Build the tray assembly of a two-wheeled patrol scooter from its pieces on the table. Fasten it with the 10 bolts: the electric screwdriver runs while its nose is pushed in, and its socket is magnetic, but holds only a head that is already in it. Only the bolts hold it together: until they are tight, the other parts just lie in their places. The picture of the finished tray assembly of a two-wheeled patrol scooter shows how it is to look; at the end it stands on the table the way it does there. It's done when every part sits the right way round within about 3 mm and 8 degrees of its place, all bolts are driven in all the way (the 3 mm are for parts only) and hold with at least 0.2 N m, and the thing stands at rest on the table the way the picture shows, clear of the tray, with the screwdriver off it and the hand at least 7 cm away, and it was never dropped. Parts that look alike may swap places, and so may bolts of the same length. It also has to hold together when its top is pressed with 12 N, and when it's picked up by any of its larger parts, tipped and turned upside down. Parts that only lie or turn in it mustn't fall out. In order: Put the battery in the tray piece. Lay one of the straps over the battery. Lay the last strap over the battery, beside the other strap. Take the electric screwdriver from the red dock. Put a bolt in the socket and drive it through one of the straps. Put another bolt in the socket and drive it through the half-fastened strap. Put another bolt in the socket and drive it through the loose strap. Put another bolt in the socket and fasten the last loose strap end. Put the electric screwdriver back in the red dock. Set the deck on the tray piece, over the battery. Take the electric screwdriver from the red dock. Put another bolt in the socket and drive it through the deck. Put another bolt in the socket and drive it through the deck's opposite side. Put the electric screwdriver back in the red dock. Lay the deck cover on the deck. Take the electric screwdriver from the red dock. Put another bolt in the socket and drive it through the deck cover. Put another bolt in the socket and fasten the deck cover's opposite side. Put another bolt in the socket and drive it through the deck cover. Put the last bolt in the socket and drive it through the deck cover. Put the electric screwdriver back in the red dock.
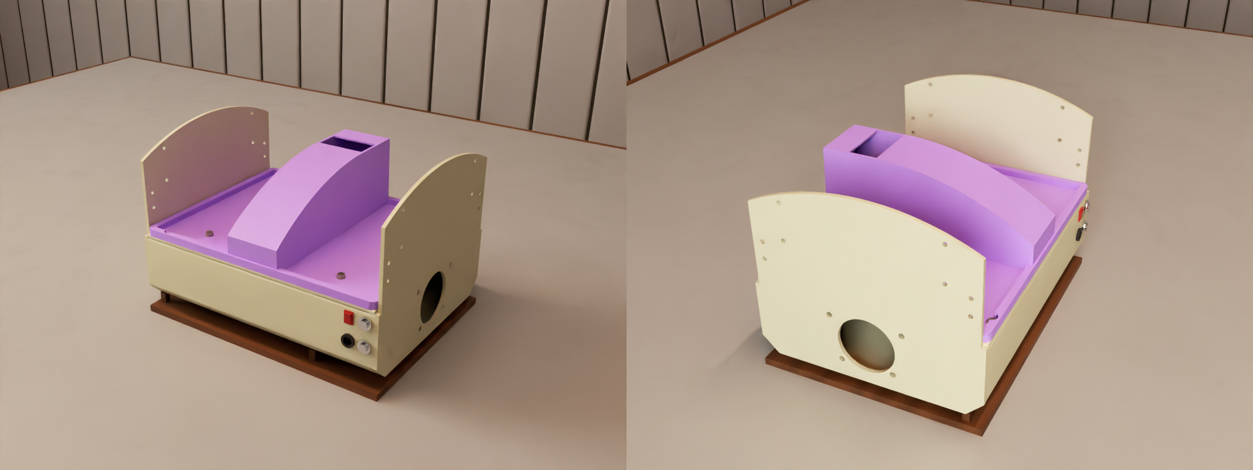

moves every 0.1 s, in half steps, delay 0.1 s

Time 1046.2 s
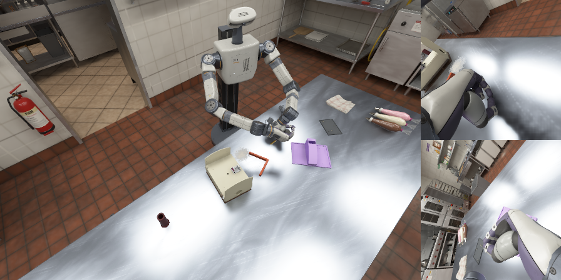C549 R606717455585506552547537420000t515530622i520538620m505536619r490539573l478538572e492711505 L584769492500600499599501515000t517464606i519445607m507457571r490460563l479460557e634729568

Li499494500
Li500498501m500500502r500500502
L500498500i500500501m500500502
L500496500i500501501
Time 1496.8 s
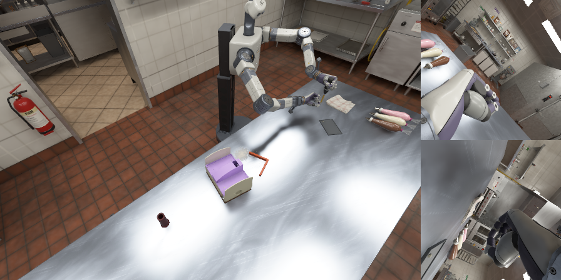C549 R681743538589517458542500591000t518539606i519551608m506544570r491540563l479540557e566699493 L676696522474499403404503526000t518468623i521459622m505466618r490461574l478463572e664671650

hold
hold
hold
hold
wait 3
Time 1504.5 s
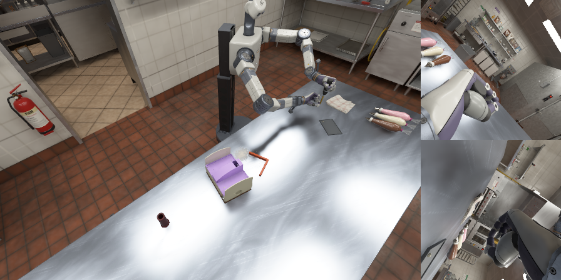C549 R681742538589517458542500591000t518539606i519552608m506544570r491540563l479540557e566699493 L676698522474499403404503526000t518468623i521459622m505466618r490461574l478463572e664673650

L500492500
L502490501
L502490501
Ri500498499 L500492500503500499500
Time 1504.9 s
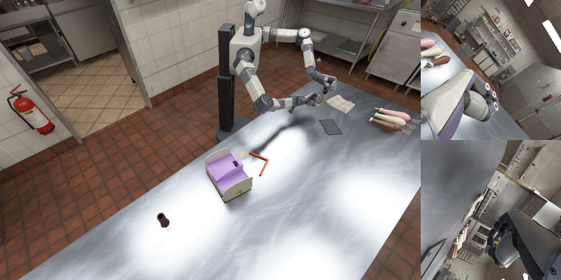C549 R681742538589517458542500591000t518539606i519551607m506544570r491540563l479540557e566699493 L677696522474499403403503526000t518468623i521459622m505466618r490461574l478463572e664672650

R499500502t500501500i500499500 L500490500
L500490500
hold
hold
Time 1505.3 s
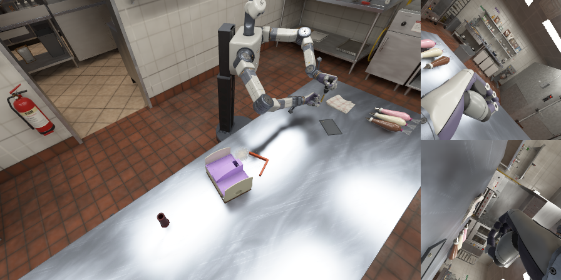C549 R681743538589517458542500591000t518540606i519550607m506544570r491540563l479540557e566699493 L677694522474499403404503526000t518468623i521459622m505466618r490461574l478463572e664670650

hold
hold
hold
hold
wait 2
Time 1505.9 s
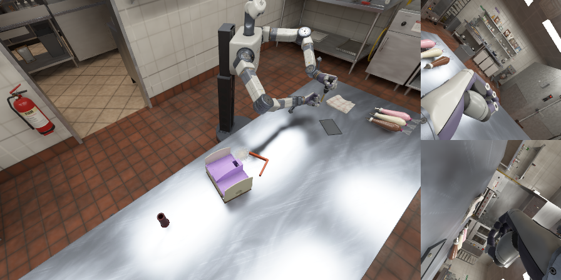C549 R681743538589517458542500591000t518540606i519550607m506544570r491540563l479540557e566699493 L677694522474499403404503526000t518468623i521459622m505466618r490461574l478463572e664670650

hold
hold
hold
hold
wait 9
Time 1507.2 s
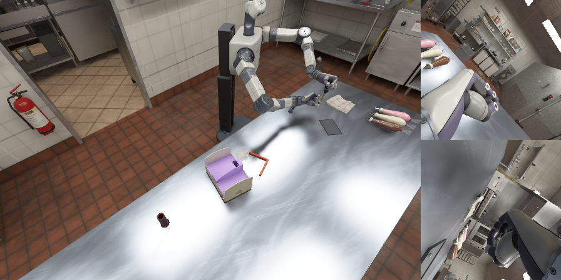C549 R681743538589517458542500591000t518540606i519550607m506544570r491540563l479540557e566699493 L677694522474499403404503526000t518468623i521459622m505466618r490461574l478463572e664670650

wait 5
Lt504483495
hold
hold
Lt504482494
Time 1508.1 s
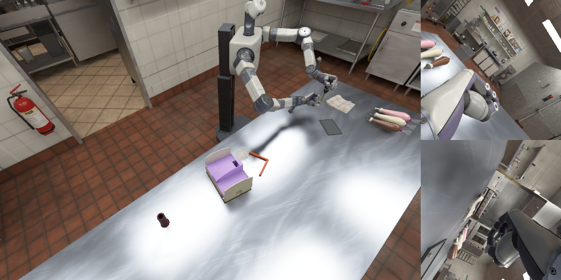C549 R681743538589517458542500591000t518540606i519550607m506544570r491540563l479540557e566699493 L677694522474499403404503526000t518469623i521460622m505466618r490461574l478463572e664670650

hold
hold
hold
hold
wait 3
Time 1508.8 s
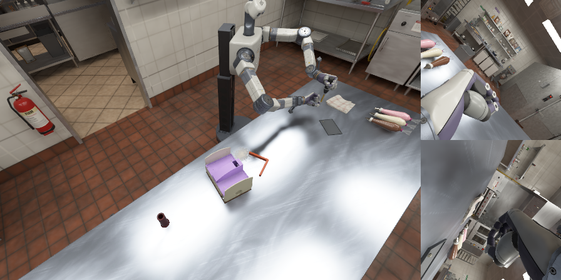C549 R681743538589517458542500591000t518540606i519550607m506544570r491540563l479540557e566699493 L677694522474499403404503526000t518468623i521460622m505466618r490461574l478463572e664670650

hold
hold
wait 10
Rt500503499i500498499 L500496500t504486495i494514491m500499501
R497502501t500505497i501496497m500500498r499501498l500500498 L498492499t503490497i496511493m500497502
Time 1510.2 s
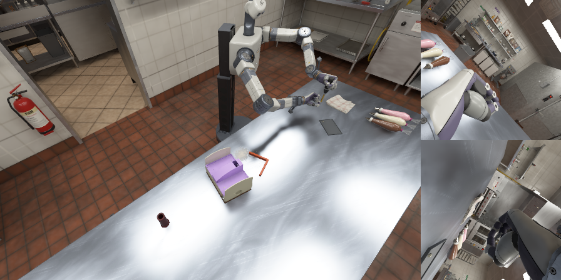C549 R681743538589517458542500591000t518540606i519550607m506544570r491540563l479540557e566699493 L677694522474499403404503526000t518468623i521460622m505466618r490461574l478463572e664670650

R492504503i501495497r499500498 L498488504t502493498i497509495m500496503
R489504506t500503498i500499498m500500499r499500500l500500499 L500484513t501495499i497507496m501495503
R487502505t500497500i499506500m500499503r500500502l500499502 L508480526500496500500t501496499i498506497
R488498503t500494501i499510501m500500505r500501504l500499504 L514474542500492500500i498505498m501497502
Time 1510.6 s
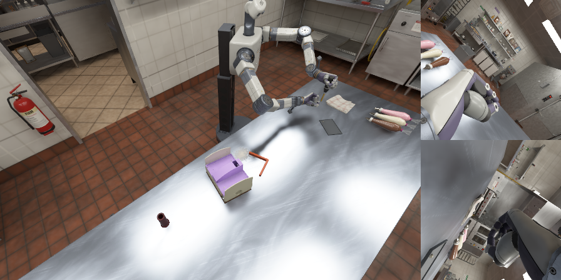C549 R680743538589517459542500591000t518540606i519550607m506544568r490540561l478540555e565700493 L677692523474499403404503526000t517470623i521460622m505463620r490461574l478463572e664668651

R487492499t500493501m500500505 L517472557501490498500t501496499i498504498
R490482493m500500502r500500502 L521472574501488498500t501497500
R494470489m500500501r500499501l501500501 L522474585500486500500i499504498m500499500
R500456482r500499501 L522476590500484500500i501502499
